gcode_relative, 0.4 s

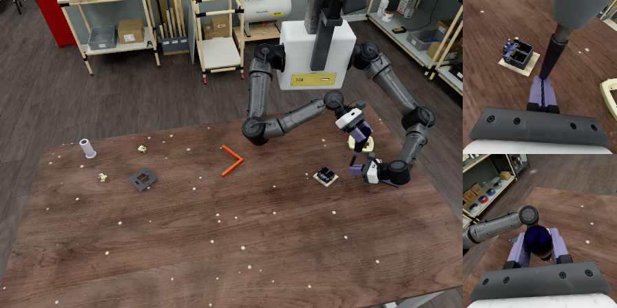R 498 105 1020, 69 59 -41, 65 -76 -1, 37. L 508 121 818, -48 -73 -48, -84 55 0, 2. Base. Camera 1284 -388 1824, -66 -1 -75, 1 100 -2

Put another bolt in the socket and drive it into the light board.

T1 G91 G1 X-0.4 Y0.1 Z0.2 A-0.2 B-0.1 C-0.4 S1.0
T2 G91 G1 X-3.4 Y-0.1 Z0.2 A-0.2 B0.1 C13.9 S0.2
